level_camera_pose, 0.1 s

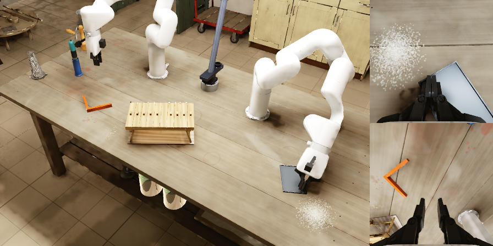R -460 927 1584, 0 100 0, 19 0 98, 24. L 487 1095 885, -37 77 -52, -81 0 58, 2. Camera 1126, 0 65 76, 100 0 0
R385732646500600500519500598024 L622774471463577448419500558002

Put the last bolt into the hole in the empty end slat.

L621774471463577448419500558000
